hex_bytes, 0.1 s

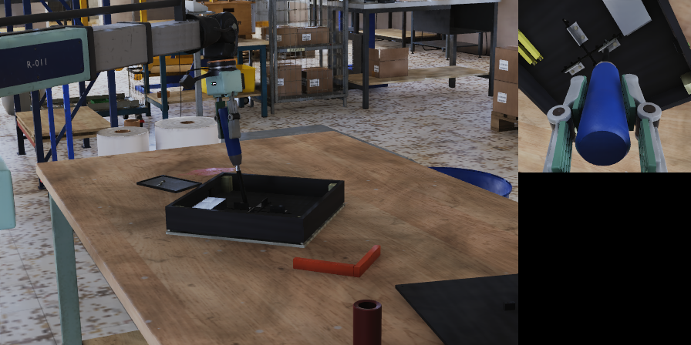R -77 386 1891, 8 99 -15, -59 17 79, 31. Base. Camera 583, -1 25 97, 100 2 0

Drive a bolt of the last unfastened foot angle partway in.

7E97DF8027D281F7F9C69800800800
